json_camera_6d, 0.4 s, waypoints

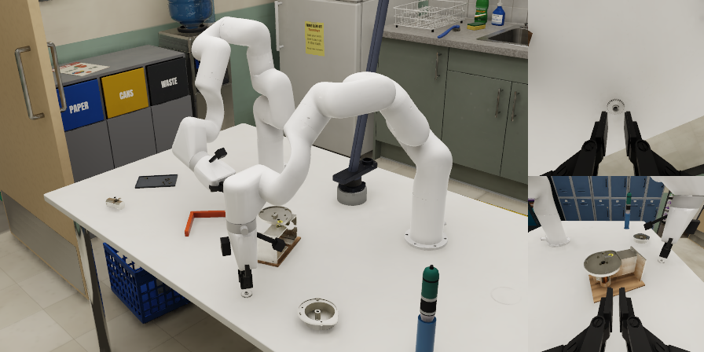R -91 47 1846, 67 54 -52, -73 32 -61, 8. L -48 261 1572, 5 91 42, 19 41 -89, 22. Camera 953, -5 -91 -42
{"right": {"position": [-0.091, 0.047, 1.846], "rotation": [0.163, -0.784, -0.599, -0.727, 0.315, -0.610], "gripper": 0.008}, "left": {"position": [-0.048, 0.261, 1.572], "rotation": [0.980, -0.124, 0.155, 0.192, 0.407, -0.893], "gripper": 0.022}}

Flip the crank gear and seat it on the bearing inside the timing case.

{"right": {"position": [-0.091, 0.047, 1.846], "rotation": [0.163, -0.783, -0.600, -0.727, 0.315, -0.610], "gripper": 0.009}, "left": {"position": [-0.046, 0.286, 1.583], "rotation": [0.980, -0.124, 0.155, 0.192, 0.407, -0.893], "gripper": 0.022}}
